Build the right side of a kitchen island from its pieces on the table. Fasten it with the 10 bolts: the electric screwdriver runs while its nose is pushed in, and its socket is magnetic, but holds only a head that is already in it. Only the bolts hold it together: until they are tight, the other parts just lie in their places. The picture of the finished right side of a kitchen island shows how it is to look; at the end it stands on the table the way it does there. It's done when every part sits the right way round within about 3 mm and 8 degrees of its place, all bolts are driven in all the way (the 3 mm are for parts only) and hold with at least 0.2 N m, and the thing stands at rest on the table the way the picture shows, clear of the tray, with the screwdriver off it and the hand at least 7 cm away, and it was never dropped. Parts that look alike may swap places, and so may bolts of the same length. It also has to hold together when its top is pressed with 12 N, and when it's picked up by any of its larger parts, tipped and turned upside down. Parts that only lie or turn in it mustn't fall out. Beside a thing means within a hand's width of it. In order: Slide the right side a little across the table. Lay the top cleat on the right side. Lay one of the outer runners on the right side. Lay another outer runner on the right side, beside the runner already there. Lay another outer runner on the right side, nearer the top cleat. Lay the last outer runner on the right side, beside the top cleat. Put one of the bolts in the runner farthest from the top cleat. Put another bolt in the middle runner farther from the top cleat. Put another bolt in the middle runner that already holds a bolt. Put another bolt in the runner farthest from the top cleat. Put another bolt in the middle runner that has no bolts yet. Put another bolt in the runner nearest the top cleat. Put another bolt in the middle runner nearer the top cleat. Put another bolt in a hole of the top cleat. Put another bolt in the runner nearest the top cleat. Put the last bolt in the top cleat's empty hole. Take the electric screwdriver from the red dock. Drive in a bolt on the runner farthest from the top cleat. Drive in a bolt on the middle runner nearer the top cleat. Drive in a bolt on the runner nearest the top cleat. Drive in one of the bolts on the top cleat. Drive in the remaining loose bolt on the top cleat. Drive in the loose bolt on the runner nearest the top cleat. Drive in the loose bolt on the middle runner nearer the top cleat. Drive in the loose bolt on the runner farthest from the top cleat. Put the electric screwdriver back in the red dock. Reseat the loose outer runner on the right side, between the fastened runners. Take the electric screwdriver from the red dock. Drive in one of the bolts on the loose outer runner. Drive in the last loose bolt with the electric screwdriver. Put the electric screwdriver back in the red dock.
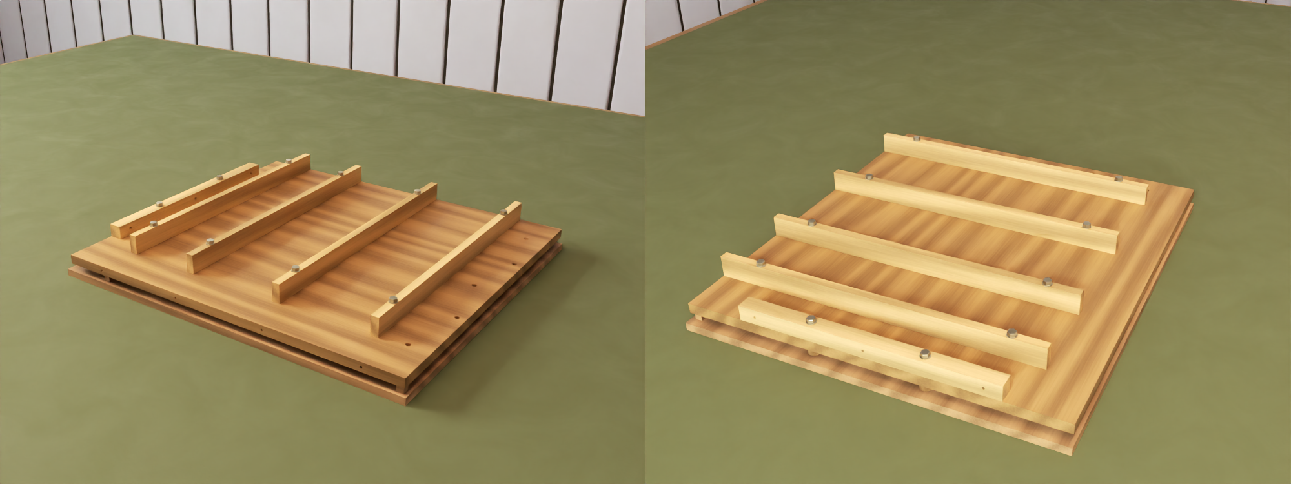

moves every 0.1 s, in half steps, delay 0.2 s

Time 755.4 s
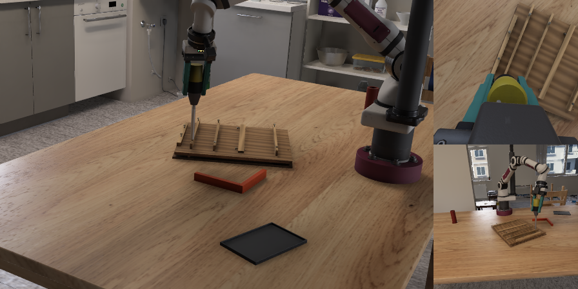C519 R488603643489595528596503528038

hold
R500506500
hold
hold
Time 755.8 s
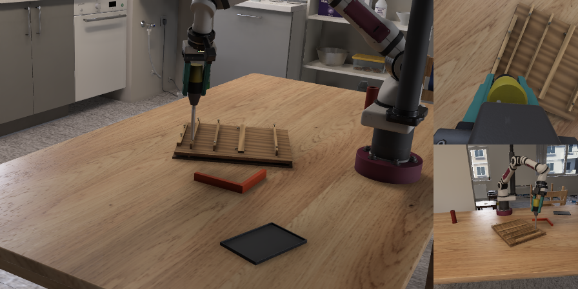C519 R488604643489595528596503528038

hold
hold
hold
hold
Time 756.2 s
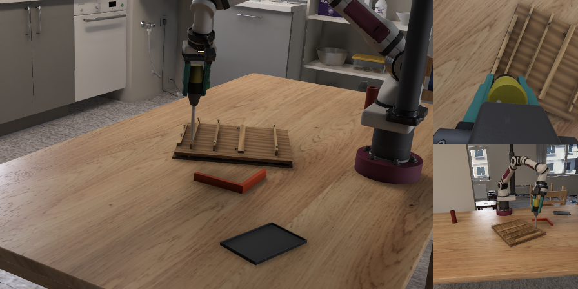C519 R488604643489595528596503528038

R500506500
hold
hold
hold
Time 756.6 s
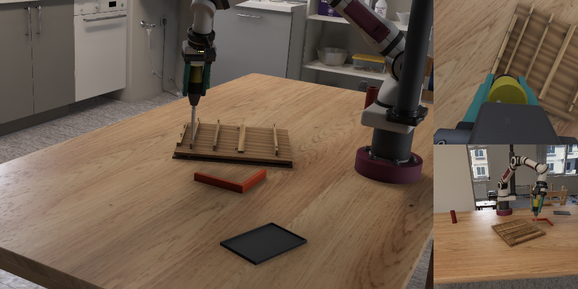C519 R488604643489595528596503528038

hold
hold
R500506500
hold
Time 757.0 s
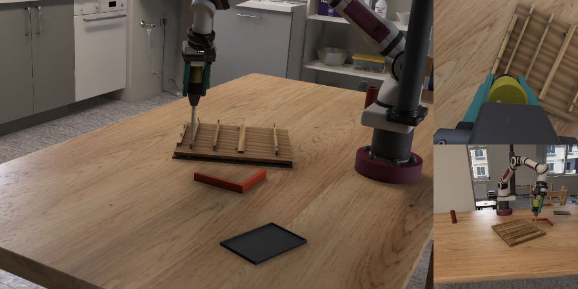C519 R488604643489595528596503528038

hold
hold
hold
hold
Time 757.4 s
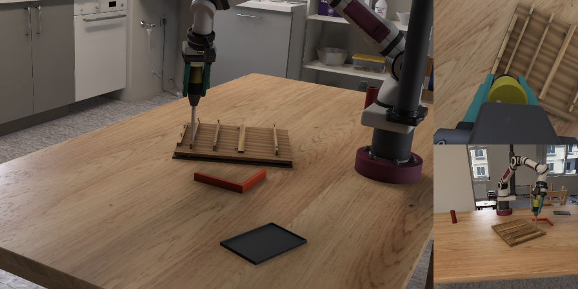C519 R488604643489595528596503528038

R500506500
hold
hold
R500506500
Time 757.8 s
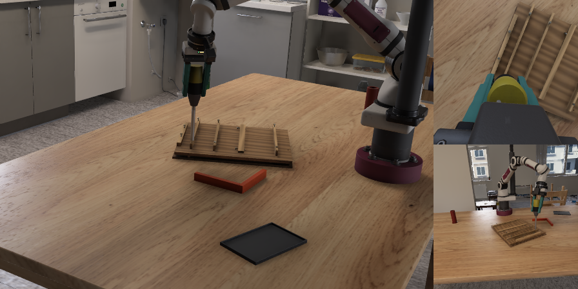C519 R488604643489595528596503528038

hold
hold
hold
hold
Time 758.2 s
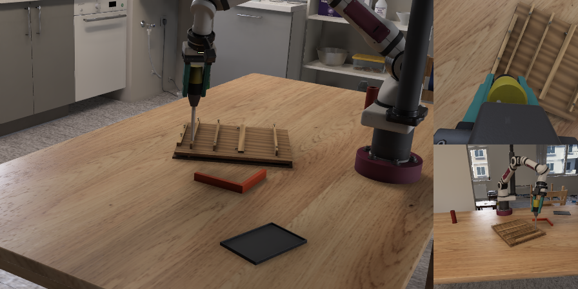C519 R488604643488595528596503529038

R500506500
hold
hold
hold
hold
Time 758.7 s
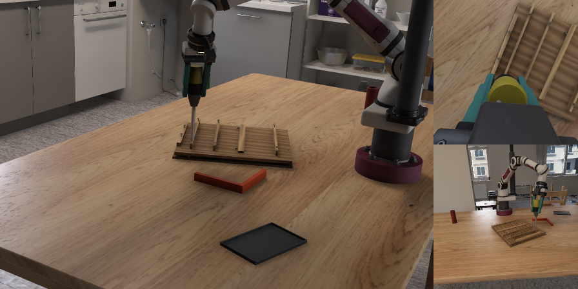C519 R488604643489595528596503528038

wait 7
R500504500500498500500
R500504500500496500500
R500502500500496500500
R500500500498496501500
R500496500498496501500
R500494500
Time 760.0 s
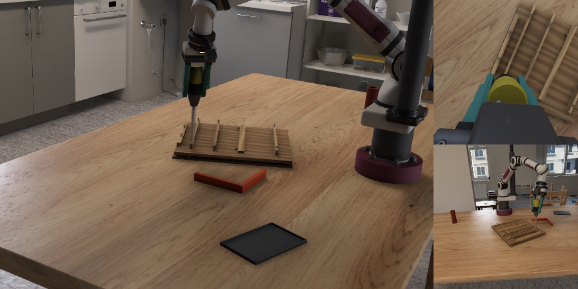C519 R488604643488595528595503530038

R500490500500498500500
R498482501
R498476501
R493474507500496500500
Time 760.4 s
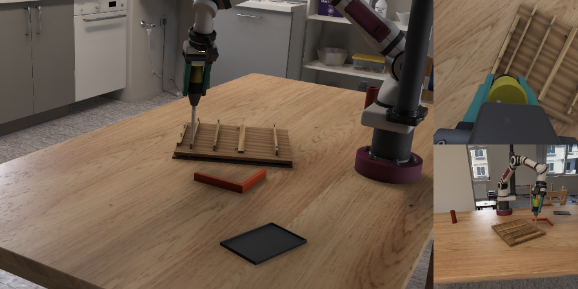C519 R488603643487595528595503532038

R484474519500492500500
R475478532500486500500
R469488541500482500500
R469494541500482500500
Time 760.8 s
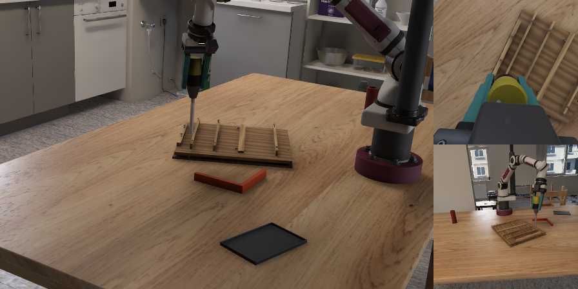C519 R485598646486595527593503536038

R474500535501484502500
R483502525501488502500
R490504514
R496504505
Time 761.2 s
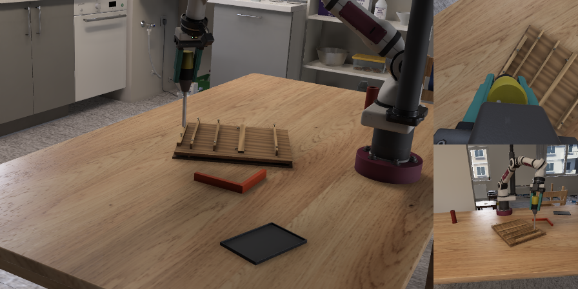C519 R479598654483595525588503547038

hold
hold
hold
hold
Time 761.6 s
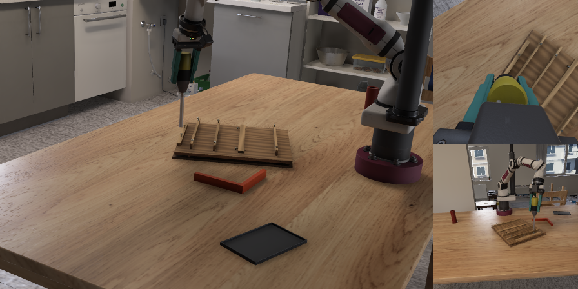C519 R479598655483595525588503548038

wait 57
R502504499
R502508496
R504510495
R502508496
R501508497
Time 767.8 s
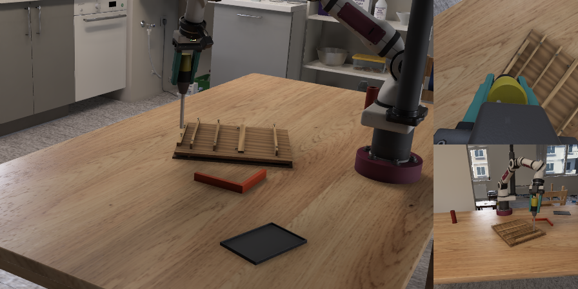C519 R479600654483595525588503548038

R499508498
R500506500
R500506500
R500504500
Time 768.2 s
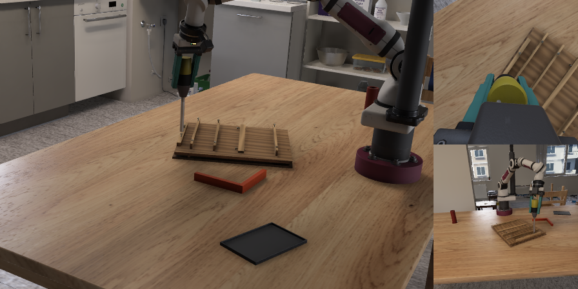C519 R479602654483595525588503548038

R500504500
R500504500
R500504500
hold
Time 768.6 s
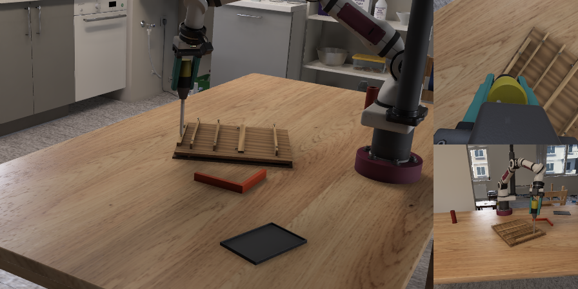C519 R479603654483595525588503548038

R502504499
R502506499
hold
R500506500
